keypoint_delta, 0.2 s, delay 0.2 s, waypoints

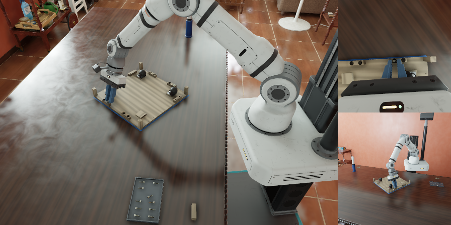R -256 741 878, -24 93 -29, -76 0 65, 13. Base. Camera 776, 0 68 73, 100 0 0

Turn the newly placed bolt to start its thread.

R487489485524510522517510528 B500500501
